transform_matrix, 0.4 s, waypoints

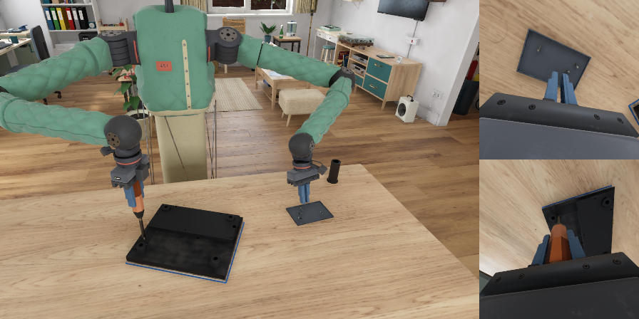R 793 -132 213, -1 -1 -100, -90 44 0, 31. L 697 430 57, 25 8 -97, 31 -95 0, 8. Base. Camera 1530 20 758, -84 17 -51, 19 98 1
right matrix: -0.441 -0.898 -0.007 0.793 -0.898 0.441 -0.011 -0.132 0.013 0.001 -1.000 0.213; gripper: 0.031
left matrix: 0.919 0.305 0.248 0.697 0.294 -0.952 0.081 0.430 0.261 -0.002 -0.965 0.057; gripper: 0.008
base: 0.000 0.000 0.000

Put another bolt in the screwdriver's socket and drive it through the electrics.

right matrix: -0.441 -0.897 -0.007 0.794 -0.897 0.441 -0.010 -0.131 0.012 0.002 -1.000 0.205; gripper: 0.000
left matrix: 0.919 0.305 0.248 0.697 0.294 -0.952 0.081 0.431 0.261 -0.001 -0.965 0.057; gripper: 0.009
